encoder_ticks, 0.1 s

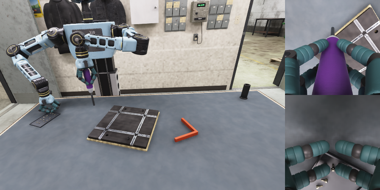R joints 44 70 -87 118 -123 65 132, 313 -285 0, -5 -2 -100, -22 98 0, 6, tips 19 -11 109, 19 11 109, -19 11 109, -19 -11 109. L joints 79 30 -76 109 84 -101 21, 411 60 252, 0 0 -100, -54 84 0, 10, tips 19 13 129, 19 -13 129, -19 -11 130, -19 12 129. Torso joints 730. Base. Camera 1162 385 548, -89 -4 -46, -2 100 -5
2552,2848,1055,3385,651,2791,3548,6,19,-11,109,19,11,109,-19,11,109,-19,-11,109,2946,2384,1185,3292,2998,898,2287,10,19,13,129,19,-13,129,-19,-11,130,-19,12,129,730,0,0,2048

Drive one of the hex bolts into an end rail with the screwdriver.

2548,2840,1053,3375,645,2785,3549,6,19,-11,109,19,11,109,-19,11,109,-19,-11,109,2947,2384,1186,3293,2999,897,2287,0,18,3,124,23,5,120,-15,4,123,-15,-2,122,730,0,0,2048
